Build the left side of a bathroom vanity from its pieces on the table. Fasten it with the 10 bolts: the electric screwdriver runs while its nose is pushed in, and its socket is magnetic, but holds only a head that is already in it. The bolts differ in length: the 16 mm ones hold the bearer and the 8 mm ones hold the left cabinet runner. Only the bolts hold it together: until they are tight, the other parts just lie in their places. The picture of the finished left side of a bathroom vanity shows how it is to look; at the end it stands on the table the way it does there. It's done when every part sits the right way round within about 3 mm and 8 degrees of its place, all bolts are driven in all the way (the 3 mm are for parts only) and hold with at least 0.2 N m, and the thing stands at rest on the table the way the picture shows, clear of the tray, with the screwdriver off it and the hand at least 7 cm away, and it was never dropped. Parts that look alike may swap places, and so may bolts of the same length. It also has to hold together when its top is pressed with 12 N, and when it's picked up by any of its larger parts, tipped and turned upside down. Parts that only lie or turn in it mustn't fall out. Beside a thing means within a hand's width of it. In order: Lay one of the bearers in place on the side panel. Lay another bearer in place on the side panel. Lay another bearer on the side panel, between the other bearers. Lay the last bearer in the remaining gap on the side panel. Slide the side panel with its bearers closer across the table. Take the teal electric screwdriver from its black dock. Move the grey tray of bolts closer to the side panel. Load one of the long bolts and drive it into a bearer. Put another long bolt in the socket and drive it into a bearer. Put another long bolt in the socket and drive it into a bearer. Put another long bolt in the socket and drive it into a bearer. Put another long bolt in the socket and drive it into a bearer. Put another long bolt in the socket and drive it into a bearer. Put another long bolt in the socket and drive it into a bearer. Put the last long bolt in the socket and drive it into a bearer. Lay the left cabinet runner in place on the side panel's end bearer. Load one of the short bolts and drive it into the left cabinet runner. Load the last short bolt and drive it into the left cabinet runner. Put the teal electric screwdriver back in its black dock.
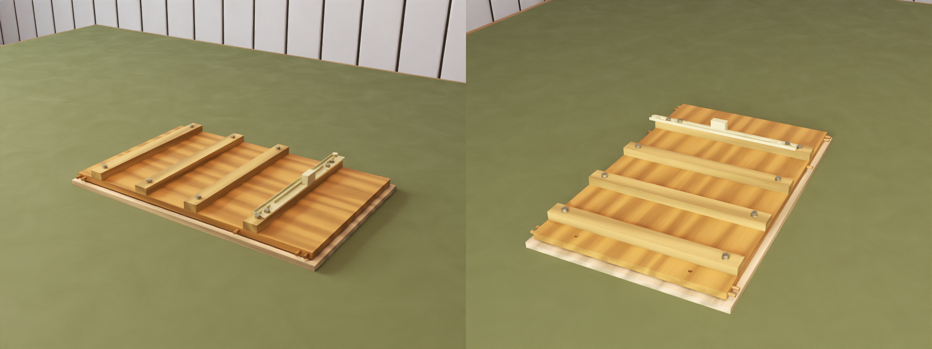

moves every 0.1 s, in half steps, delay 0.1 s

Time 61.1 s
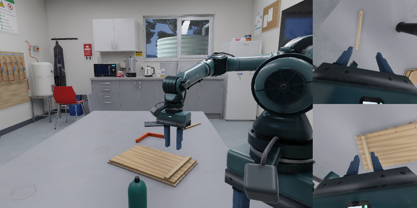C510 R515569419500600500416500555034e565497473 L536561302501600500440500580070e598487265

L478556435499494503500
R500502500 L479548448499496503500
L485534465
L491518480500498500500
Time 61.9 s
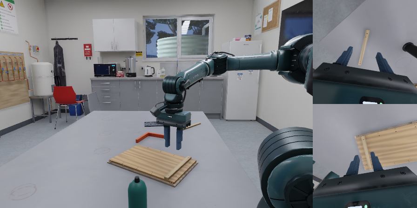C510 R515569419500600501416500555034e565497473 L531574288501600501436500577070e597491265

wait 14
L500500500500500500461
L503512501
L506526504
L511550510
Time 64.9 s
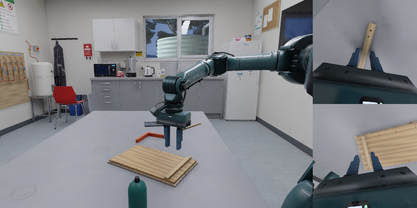C510 R515569419500600501416500555034e565497473 L535598291501600500435500576026e592500268

hold
hold
hold
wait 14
L500494500
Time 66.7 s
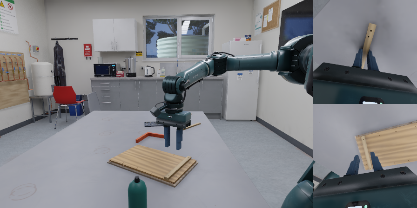C510 R515569419500600501416500555034e565497473 L535598291501600500435500576015e592500268

L500486500
L498468501
L498450501
L496436502500502500500
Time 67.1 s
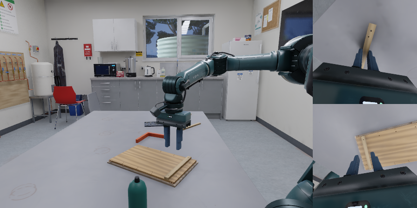C510 R515569419500600501416500555034e565497473 L535591291501600500435500576015e594498267

L496428506500508500500
L495420513500516500500
L494412520500524500500
L491410524499530498500
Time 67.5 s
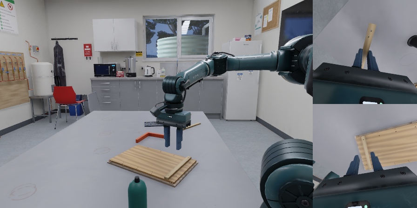C510 R515569419500600501416500555034e565497473 L533574294500600500445500583015e598493265

L487412525499532498500e495472504
L484414524500532500500
L484412524500532500500
L484412524502534499500
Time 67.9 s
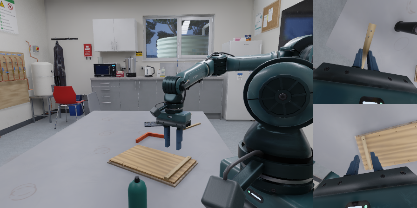C510 R515569419500600501416500555034e565498473 L530554299500600500466500594015e597488266

L483414525500534500500
L483414525500534500500
L483414525499534498500e478464520
L483426527499536498500
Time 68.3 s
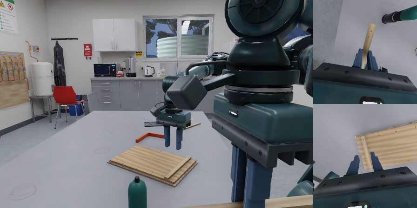C510 R515569419500600501416500555034e565498473 L527535305501600500492500600015e592482269

L480448533500542500500
L477470536500548500500
L474486540500552500500
L470496542500554500500
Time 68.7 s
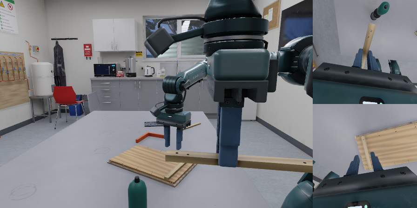C510 R515569419500600501416500555034e565498473 L522527313501600500527500596015e586478275

L471500543500556500500
L473500543500558500500
L473498543501558502500
L473498543501556502500e471492533
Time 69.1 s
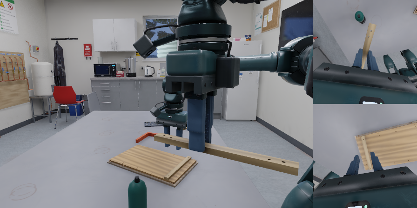C510 R515569419500600501416500555034e565498473 L515527322501600500565500576015e578477282

L473500543500556500500
L474500544500558500500
L474500544500556500500
L474500544501556502500
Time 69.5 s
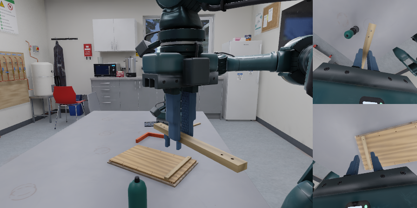C510 R515569419500600501416500555034e565498473 L509527332501600500591499542015e571476290

L474500544501558502500
L474506544500558500500
L474512544500556500500
L474518544500556500500
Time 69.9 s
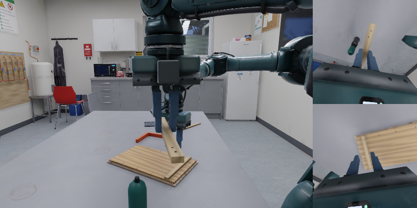C510 R515569419500600501416500555034e565498473 L504528342501600500600499499015e565478299

L475518542500556500500
L475518542500554500500
L476518541501552502500
L480516535501544502500
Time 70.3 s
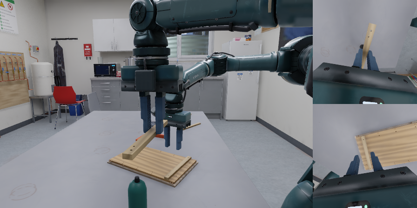C510 R515569419500600501416500555034e565498473 L498532351501600500591499459015e560481309

L484510524500532500500
L490506513500518500500
hold
L500500500
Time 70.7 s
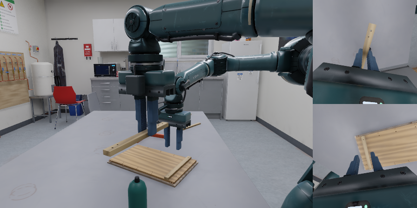C510 R515569419500600501416500555034e565498473 L496534355501600499584499446015e559482313

L500500500500500500500
L500500500
hold
B500499500
B501497500
B501493500
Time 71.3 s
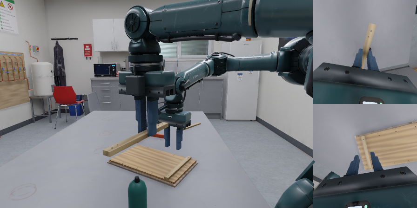C510 R515569420500600501416500555034e565498474 L496534355501600500584499445015e559482314

B502490500
B502487500
B503484500
B504481500
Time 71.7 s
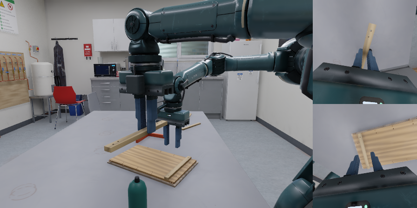C510 R515569425500600501416500555034e564498479 L496534361501600500584499446015e558482319

B505478500
B505476501
B505474501
B505471500
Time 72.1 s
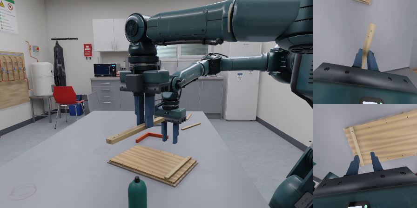C510 R513569435500600501416500554034e562498489 L494534371501600500584499446015e557482330

B506469500
B506467500
B507466500
B507465501
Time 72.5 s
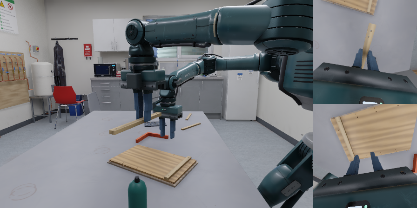C510 R511569450500600501416500554034e561498504 L492534385501600499584499446015e555482344

B507463501
B507462500
B508461500
B508461500
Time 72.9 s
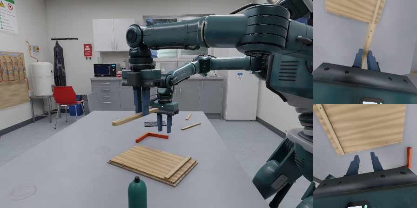C510 R509569466500600501416500554034e558498520 L490534402501600499584499446015e552482361

L500500500 B508461501
B508461501
B507461500
B507462500
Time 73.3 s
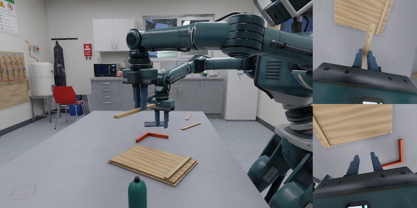C510 R506569483500600501416500554034e555498538 L487534419501600499584499446015e550482378

B507463500
B507464501
B507465501
B507466500
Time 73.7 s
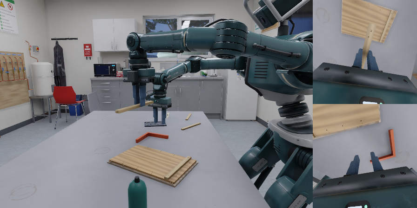C510 R504569499500600500416500554034e553498554 L485534435501600499584499446015e548482394

B506468500
B506471500
B506473500
B505475500
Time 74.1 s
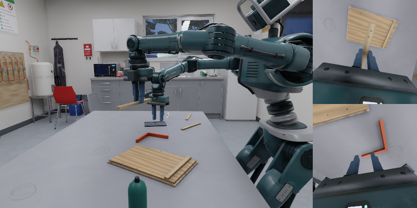C510 R502569512500600500416500554034e551498567 L483534448501600499584499446015e546482407

B504477501
B504480500
B503483500
B503486500
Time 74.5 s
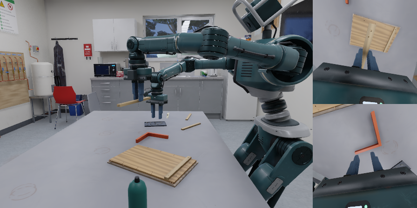C510 R501569521500600500416500554034e550498576 L482534457501600499584499446015e545482416

B502489500
B501492500
B501495500
hold
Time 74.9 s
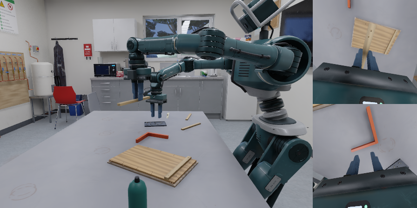C510 R500569525500600500416500554034e549498580 L481534461501600499584499446015e544482420

hold
hold
hold
hold
hold
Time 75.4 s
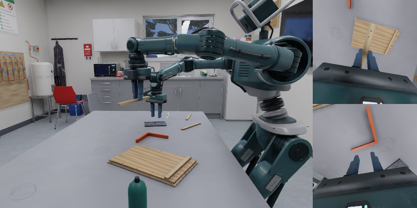C510 R500569525500600501416500554034e549498580 L481534461501600499584499446015e544482420

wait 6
R504496505500498500500 L500508500
R514488511500496500500 L501522502
R525478526500492500500 L499544503
R537464540500488500500 L497568503
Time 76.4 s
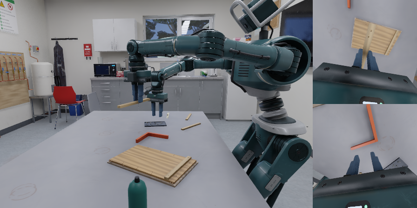C510 R503567528500600501414500551034e551496584 L481539461501600500584499446015e544484419

R546454550500484500500 L498586505
R549448553500482500500 L499594507500502500500
R552448554499482498500 L499594507
R552448554499482498500 L499596507
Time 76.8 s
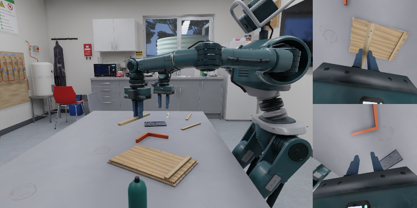C510 R513556539499600500408499540034e559490599 L481559462501600499584499445015e542494421

R553448555499482498500 L499596507
R553450555502482499500 L499594507
R556450554502482499500 L502588505
R562448551499482498500 L503578503501502502500
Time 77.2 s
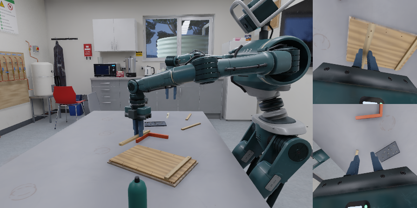C510 R525545551499600501404499527034e570486612 L481579464501600499584499445015e542505425

R561448550499482498500 L503560501
R554452548501484497500 L502536504
R542460541501486497500 L501518502
R529474531499490498500 L500506500
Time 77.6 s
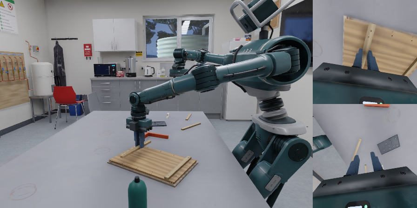C510 R537535562500600500401499515034e583484621 L481588464500600500583500445015e542510427

R515484520500494500500 L500502500
hold
hold
hold
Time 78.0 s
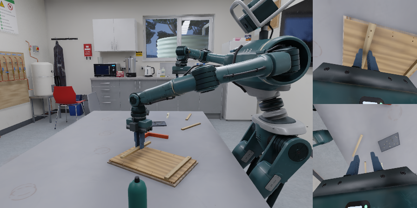C510 R538533564499600500401499513034e586484623 L481589464500600500583500445015e542510427

hold
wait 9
L500506500
L499512498500498500500
L497518499
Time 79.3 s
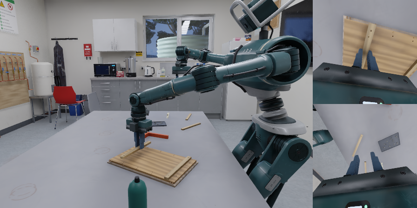C510 R538533564500600500401499513034e585484623 L481590464501600500583499445015e543511427

L496520500
L496514500
L499508498
hold
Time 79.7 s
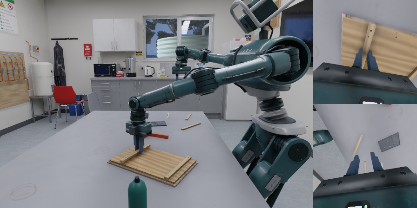C510 R538533564500600500401499513034e585484623 L481593464501600500584499445015e543513429

L500504500
L500504500
hold
L503502501
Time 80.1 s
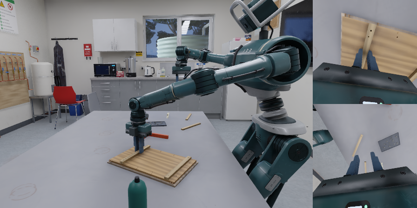C510 R538533564500600500401499513034e585484623 L481594464500600500584500445015e543513429

L504502500
L503502503
L502502504
L499502503
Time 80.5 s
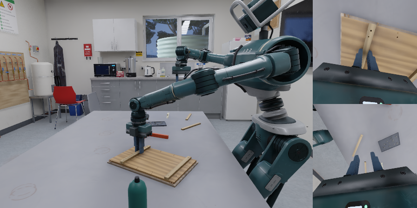C510 R538533564500600500401499513034e585484623 L481594464500600499584500445015e543513429

L498502501
L499504498
L503504497
L504504498
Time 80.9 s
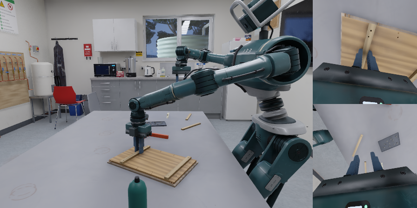C510 R539533564499600500401499513034e585484623 L481594464500600500584500445015e543513430

L503504501
hold
L501504502
hold
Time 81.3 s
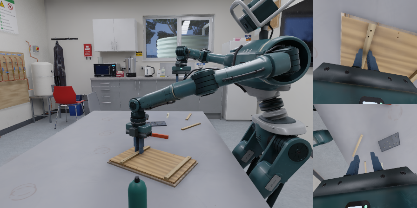C510 R538533564499600500401499513034e585484623 L481594464500600500584500445015e543513430

L502504499
hold
hold
hold
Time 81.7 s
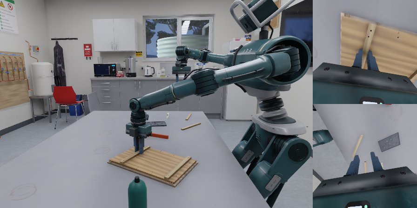C510 R538533564499600500401499513034e585484623 L481594464500600499584500445015e543513430

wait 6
L502502499499500498519
hold
hold
hold
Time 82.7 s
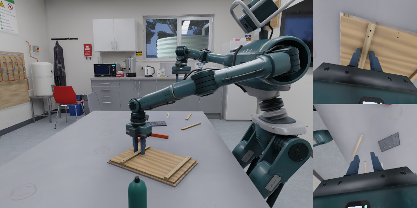C510 R538533564500600500401500513034e585484623 L481595464501600499584499445034e543514430

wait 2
L500498500
L502496499
L502492499
L503478501
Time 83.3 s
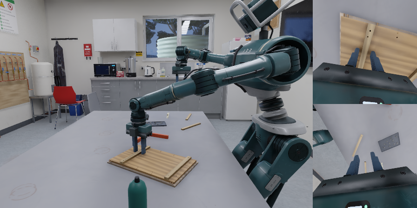C510 R538533564500600500401499513034e585484623 L481594464501600499584499445034e543513429

L502460504
L504438509
L508426514
L510422518
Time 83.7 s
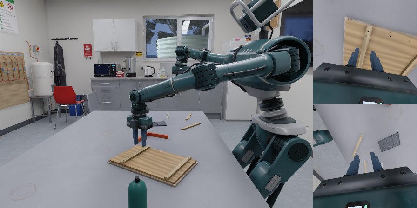C510 R538533564500600500401499513034e585484623 L482582466500600499584499445034e542506425

L510428518
L508446514
L504468509
L502486505
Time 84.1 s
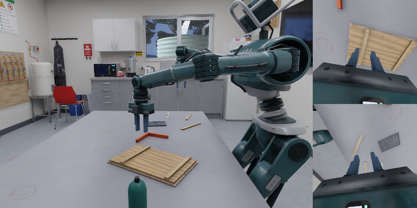C510 R538533564500600500401499513034e585484623 L484570469500600499584499445034e542500423

hold
L500500500
hold
hold
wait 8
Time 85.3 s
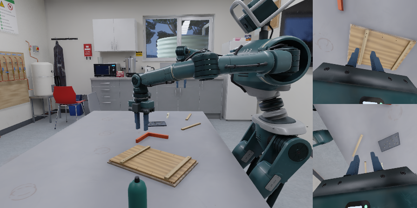C510 R538533564500600500401499513034e585484623 L484569469501600499584499445034e542499423

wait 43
R500502500500500500536
R503510501500504500500
R504522500500512500500e503500503
R507542501500522500500
R512562501500530500500
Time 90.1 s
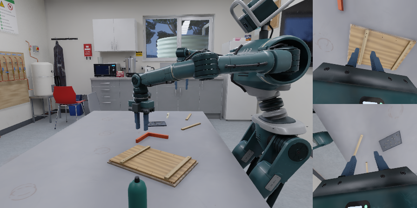C510 R539538564500600501402499522062e586485623 L484569469501600499584499445034e542499424

R514576502500534500500
R517580504500538500500
R518586501500540500500
R521588497500538500500
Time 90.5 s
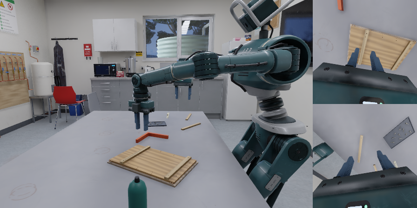C510 R543556565500600501412500548070e587491624 L484569469501600499584499445034e542499424

R521582497500536500500e501522502
R521572497500534500500
R515554500500526500500
R509534500498518501500
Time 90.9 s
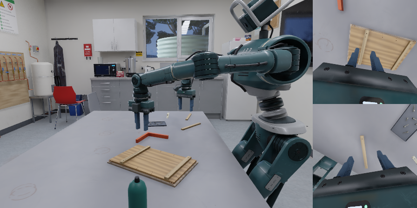C510 R547571564501600500426500568070e587496624 L484569469501600499584499445034e542499424

R504516500
R503506501501502502500
hold
hold
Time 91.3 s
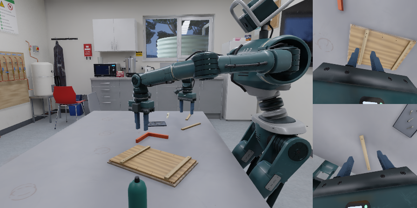C510 R548574564500600500429499571070e587497625 L484569469501600499584499445034e542499424

hold
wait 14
R500504500499500498462
R505516502
R511536506500502500500
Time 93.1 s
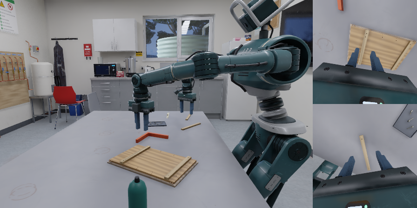C510 R548575564500600500429500571055e587497625 L484569469501600499584499445034e542499424

R519560513
R521574517500502500500
R522572515500502500500
R519560509
